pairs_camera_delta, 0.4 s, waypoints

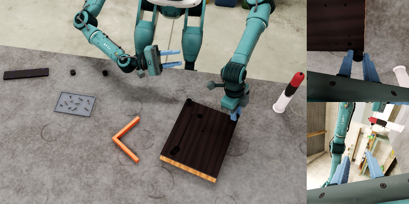R 93 -169 1185, 96 -8 -26, 19 88 43, 35. L 302 46 1140, 22 66 72, 63 -65 41, 21. Base. Camera 1830, 0 -54 -84

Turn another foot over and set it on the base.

R: position x=+0 y=+0 z=+0 rotation rx=+0.0 ry=-0.1 rz=+0.0 | L: position x=+1 y=+7 z=+11 rotation rx=-0.1 ry=+0.1 rz=+0.1 grip=-12
